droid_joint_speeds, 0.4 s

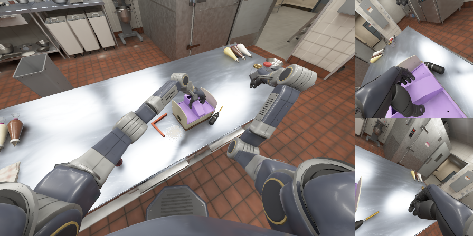R joints 22 43 11 98 8 -89 -16, 564 -422 288, 29 -7 -95, 92 -24 30, 0, tips 15 67 112, 20 41 120, 5 40 118, -10 43 56, -21 42 51. L joints -17 67 -42 33 57 -60 -32, 603 -164 130, -1 -1 -100, -41 91 0, 69, tips 15 -4 124, 21 -89 125, 4 -89 125, -13 -90 121, -28 -91 109. Torso joints 582. Base. Camera 108 -7 674, 59 -4 -80, -7 -100 0

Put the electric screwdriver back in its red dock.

[0.00, -0.01, 0.00, 0.00, 0.00, 0.01, 0.00, 1.00, 0.000, 0.000, 0.000, 0.000, 0.000, 0.000, 0.000, 0.000, 0.000, 0.000, 0.000, 0.000, 0.000, 0.000, 0.000, 0.04, 0.17, -0.04, 0.13, 0.03, -0.21, 0.16, 0.27, 0.000, 0.000, 0.000, 0.000, 0.000, 0.000, 0.000, 0.000, 0.000, 0.000, 0.000, 0.000, 0.000, 0.000, 0.000, 0.005, 0.000, 0.000, 0.000]
